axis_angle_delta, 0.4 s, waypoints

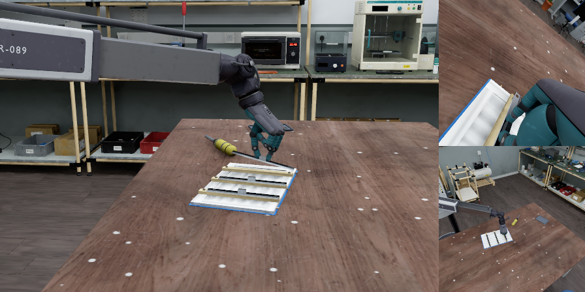R 609 595 817, -20 4 -98, 95 -23 -21, 0, tips 16 33 122, 16 61 122, 7 32 73, -8 29 66, -17 31 59. Base. Camera 616 -611 1165, -10 96 -26, 99 10 0

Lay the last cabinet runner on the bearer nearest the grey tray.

position: 0.0 0.0 -0.6; rotation: 0.55 0.35 0.76 0.7; gripper: 0.0; thumb: 0.1 0.7 -0.2; index: 0.0 -0.5 -0.1; middle: 0.0 0.0 0.0; ring: -0.1 0.1 -0.1; little: 0.1 -0.1 0.1
base: 0.0 0.0 0.0
